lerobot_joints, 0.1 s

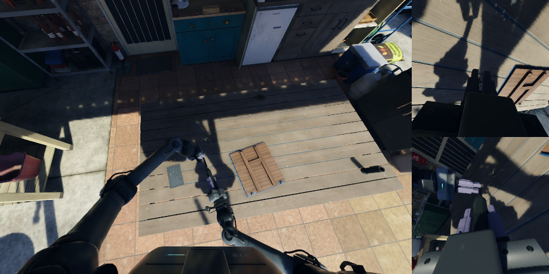R joints -17 21 -66 86 48 5 62, 275 -32 151, 89 31 -35, 0 -75 -66, 29. L joints 28 17 -56 65 -52 -29 125, 429 26 103, 3 -39 -92, 43 -83 37, 10. Torso joints 735. Base. Head 0 69. Camera 216 0 1002, 36 0 -93, 0 -100 0
{"right_j1.pos": -17.2, "right_j2.pos": 20.9, "right_j3.pos": -66.3, "right_j4.pos": 86.5, "right_j5.pos": 48.2, "right_j6.pos": 4.8, "right_j7.pos": 61.8, "right_grip.pos": 31, "left_j1.pos": 28.3, "left_j2.pos": 17.1, "left_j3.pos": -56.2, "left_j4.pos": 65.4, "left_j5.pos": -51.5, "left_j6.pos": -29.4, "left_j7.pos": 124.8, "left_grip.pos": 11, "t1.pos": 734.6, "forward.pos": 0.0, "left.pos": 0.0, "turn_left.pos": 0.0, "pan.pos": 0.1, "tilt.pos": 68.7}

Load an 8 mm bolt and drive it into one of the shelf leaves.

{"right_j1.pos": -18.3, "right_j2.pos": 21.8, "right_j3.pos": -66.6, "right_j4.pos": 88.0, "right_j5.pos": 48.9, "right_j6.pos": 4.7, "right_j7.pos": 60.9, "right_grip.pos": 0, "left_j1.pos": 28.5, "left_j2.pos": 18.0, "left_j3.pos": -56.1, "left_j4.pos": 66.8, "left_j5.pos": -53.2, "left_j6.pos": -29.7, "left_j7.pos": 124.9, "left_grip.pos": 26, "t1.pos": 734.8, "forward.pos": 0.0, "left.pos": 0.0, "turn_left.pos": 0.0, "pan.pos": 0.1, "tilt.pos": 68.7}
